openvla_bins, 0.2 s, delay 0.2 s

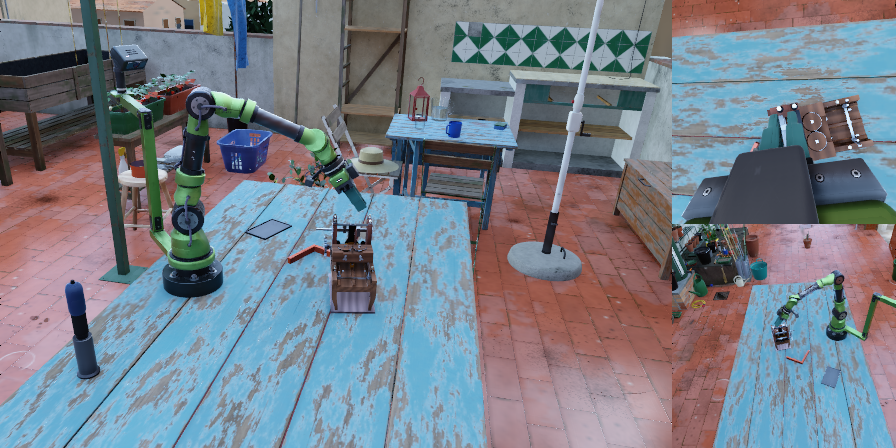R 69 -55 1533, 55 76 34, -2 42 -91, 11. Camera 811, 4 -92 -40

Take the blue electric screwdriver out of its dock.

97 134 109 129 151 141 167
